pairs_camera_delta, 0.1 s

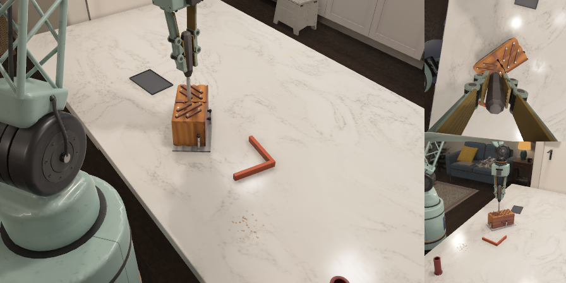R -71 -225 1127, 6 77 63, 70 -48 52, 28. Base. Camera 822, 0 -76 -65

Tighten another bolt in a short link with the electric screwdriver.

position x=+0 y=+0 z=+1 rotation rx=-0.2 ry=-0.1 rz=+0.2 grip=-28 | base forward=+0 left=+0 turn_left=+0.0
